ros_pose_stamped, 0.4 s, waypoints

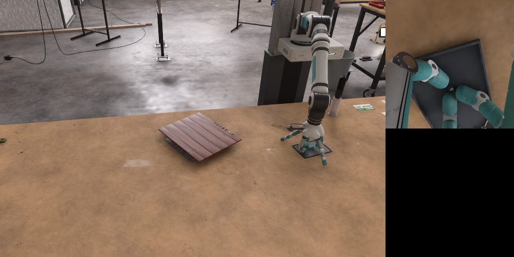R 725 -229 2, 2 -2 -100, -49 87 -2, 15, tips 0 -16 132, 111 -36 131, 9 12 132, -9 13 132, -113 -37 129. Base. Camera 1743 -894 864, -82 11 -56, 14 99 0
pose: {position: {x: 0.7246, y: -0.2286, z: 0.0017}, orientation: {x: -0.255, y: 0.967, z: -0.010, w: 0.007}}
gripper: {position: 0.0152}
thumb: {thumb_x: 0.0000, thumb_y: -0.0158, thumb_z: 0.1322}
index: {index_x: 0.1107, index_y: -0.0359, index_z: 0.1313}
middle: {middle_x: 0.0091, middle_y: 0.0125, middle_z: 0.1316}
ring: {ring_x: -0.0091, ring_y: 0.0126, ring_z: 0.1317}
little: {little_x: -0.1126, little_y: -0.0366, little_z: 0.1290}
base: {forward: 0.0000, left: 0.0000, turn_left: 0.000}

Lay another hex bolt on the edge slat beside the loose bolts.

pose: {position: {x: 0.7245, y: -0.2285, z: -0.0008}, orientation: {x: -0.256, y: 0.967, z: -0.010, w: 0.007}}
gripper: {position: 0.0052}
thumb: {thumb_x: 0.0000, thumb_y: -0.0111, thumb_z: 0.1291}
index: {index_x: 0.1025, index_y: -0.0334, index_z: 0.1381}
middle: {middle_x: 0.0067, middle_y: 0.0089, middle_z: 0.1293}
ring: {ring_x: -0.0063, ring_y: 0.0085, ring_z: 0.1291}
little: {little_x: -0.1046, little_y: -0.0341, little_z: 0.1361}
